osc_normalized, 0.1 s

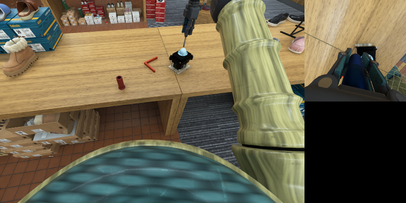R 1041 -186 239, 0 3 -100, -93 -38 -1, 31. Base. Camera 124 4 656, 59 3 -81, 6 -100 0

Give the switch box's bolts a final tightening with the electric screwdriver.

[-0.002, 0.005, -0.016, 0.001, 0.001, -0.094, 1.00, 0.000, 0.000, 0.000]
